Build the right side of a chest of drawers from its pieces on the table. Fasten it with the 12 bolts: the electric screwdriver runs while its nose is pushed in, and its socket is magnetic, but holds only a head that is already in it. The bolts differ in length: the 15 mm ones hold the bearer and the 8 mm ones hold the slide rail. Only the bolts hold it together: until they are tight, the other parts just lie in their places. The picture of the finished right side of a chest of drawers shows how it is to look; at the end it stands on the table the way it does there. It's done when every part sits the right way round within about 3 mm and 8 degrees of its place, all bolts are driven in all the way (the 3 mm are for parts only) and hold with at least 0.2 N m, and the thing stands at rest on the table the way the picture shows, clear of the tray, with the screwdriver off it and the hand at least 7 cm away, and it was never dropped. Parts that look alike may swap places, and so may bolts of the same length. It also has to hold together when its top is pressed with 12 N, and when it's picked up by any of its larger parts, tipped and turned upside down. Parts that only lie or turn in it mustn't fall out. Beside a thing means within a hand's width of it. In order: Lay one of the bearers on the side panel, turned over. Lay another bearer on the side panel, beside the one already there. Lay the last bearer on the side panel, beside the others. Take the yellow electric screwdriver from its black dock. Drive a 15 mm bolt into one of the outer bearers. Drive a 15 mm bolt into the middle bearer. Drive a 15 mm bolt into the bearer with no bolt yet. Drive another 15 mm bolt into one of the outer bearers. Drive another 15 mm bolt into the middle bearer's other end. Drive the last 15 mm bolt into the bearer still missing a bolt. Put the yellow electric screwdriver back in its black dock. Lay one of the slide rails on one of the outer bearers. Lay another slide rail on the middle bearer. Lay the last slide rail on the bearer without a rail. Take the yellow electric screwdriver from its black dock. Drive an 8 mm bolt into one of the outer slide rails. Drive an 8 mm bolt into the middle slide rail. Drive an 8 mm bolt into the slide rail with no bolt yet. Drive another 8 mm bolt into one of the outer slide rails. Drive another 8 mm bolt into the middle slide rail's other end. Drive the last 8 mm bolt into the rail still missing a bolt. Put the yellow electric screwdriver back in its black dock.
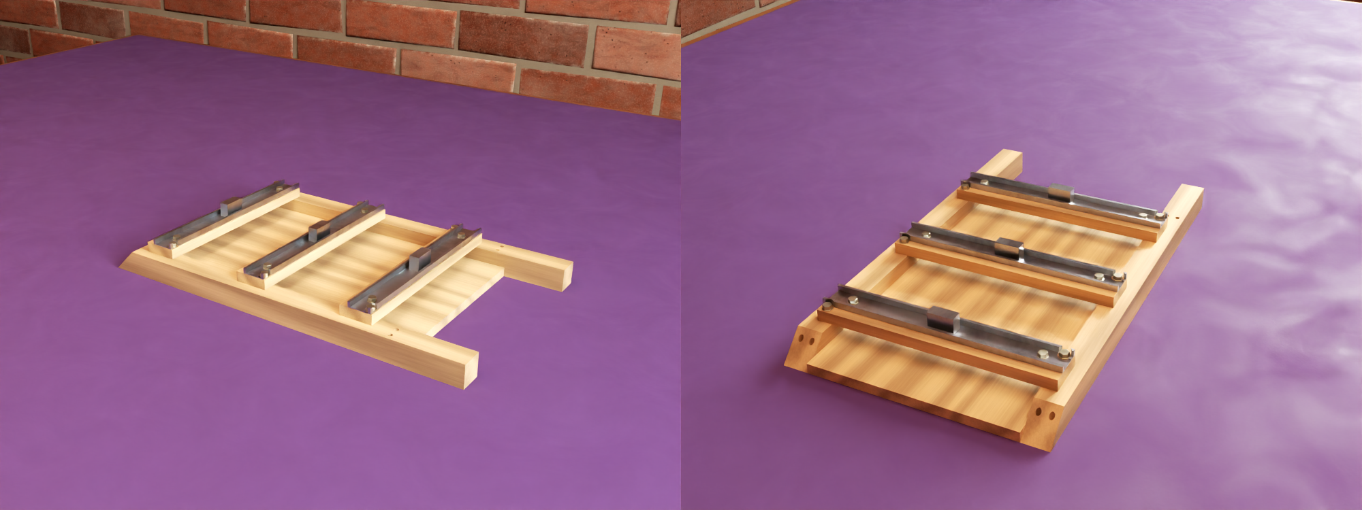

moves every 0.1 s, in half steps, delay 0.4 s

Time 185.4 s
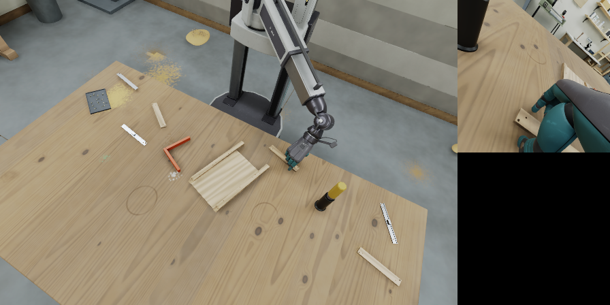C557 R593731388498600498426497433023t515518622i515577623m507536587r492531578l482532570e603674433

R494490502
hold
hold
R498500498
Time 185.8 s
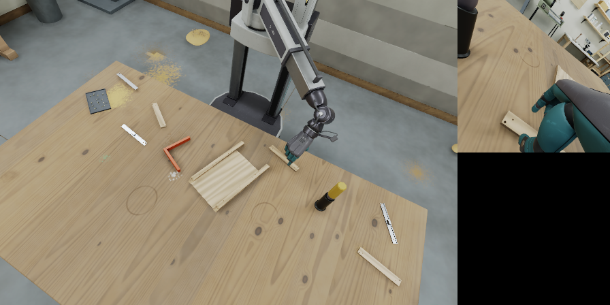C557 R590722390498600498426497433022t515519622i515577623m507536587r492531578l482532570e600667436

hold
hold
hold
hold
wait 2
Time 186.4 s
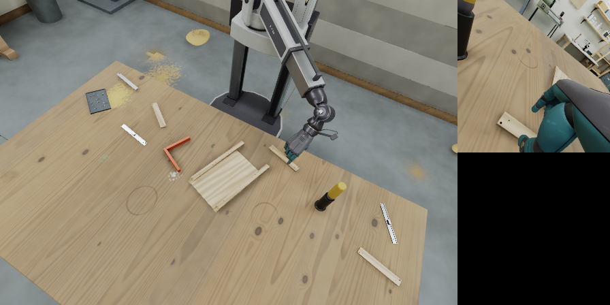C557 R590722390498600498426497433023t515518622i515577623m507536587r492531578l482532570e600666436

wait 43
Rt500496501i500505500
Rt500488501i500514499
Rt500479501i500521497
Rt500477499i500521496
Rt500483499
hold
hold
hold
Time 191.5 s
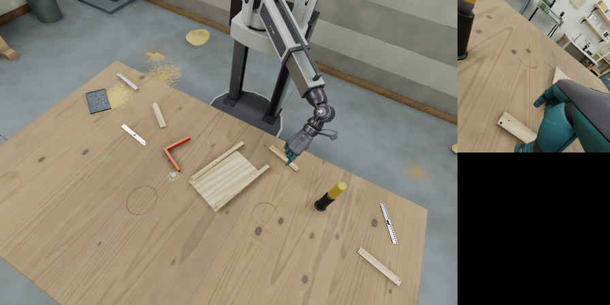C557 R590722390498600498426497433052t515499623i515597620m507536587r492531578l482532570e600667436

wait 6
R498498500500492500500t500503500i500498501
R496492502500474500500t500506500i500495502
R494484504500454500500t500509500i500492503
R492480506500442500500t500510500i500490503
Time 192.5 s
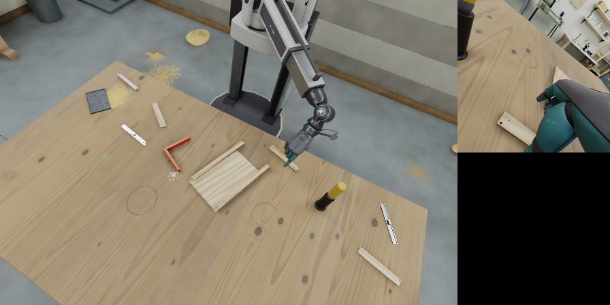C557 R590722390498600498426497433064t515490622i515603619m507536587r492531578l482532570e600667436

R492480506500436500500t500509498i500490498
R494482504500432500500t500510492i500489491
R492484504500430500500t500510488i500489486
R490486505500428498500t500509488i501490486
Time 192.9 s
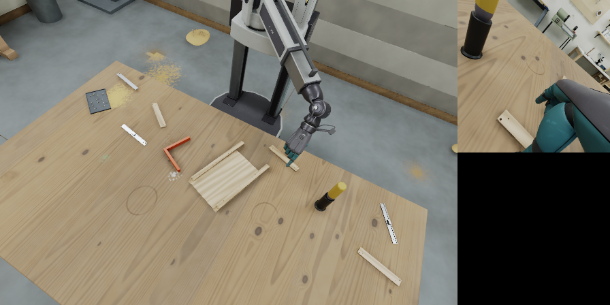C557 R590719391498600497448497415052t515499622i515595621m507536587r492531578l482532570e594664441

R490488505500430498500t501509491i501490492
R492490504500428498500i501496496
R492494504502428500500t501505497i500498499
R492496504502428500500t501505497i500498499
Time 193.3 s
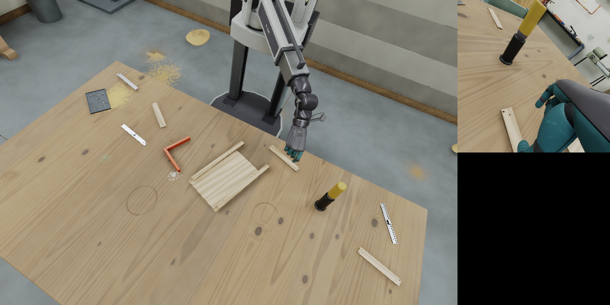C557 R589716392499600497496497400031t515512611i515580609m507536587r492531578l482532570e581661445

R492498504500428498500
R490500505500428496500t500503500i501495499m500500499r500500499l500500499
R490502503502428498500t501508499i502490497m500498496r500499496l501499497
R492504502502428498500t500500499i500500501m500501500r499500500l500500501
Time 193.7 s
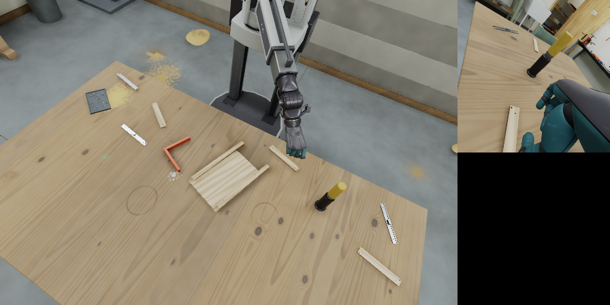C557 R588714394499600497546498411021t516519606i516576605m507536587r492531578l482532570e569659442

R494508504502428498500t500499499i499503501m500501501r500500501
R492512504502428500500l500501502
R492512504502428500500
R492514504504428500500
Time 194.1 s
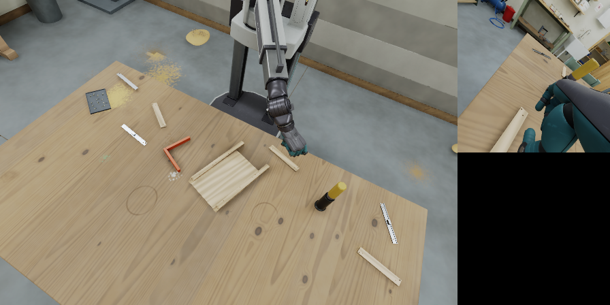C557 R586715395501600497584498446011t517525605i518568604m507535585r492531576l482532569e559660432

R492516504504430500500
R492518506502430500500
R492520506502430500500
R494522506504434502500
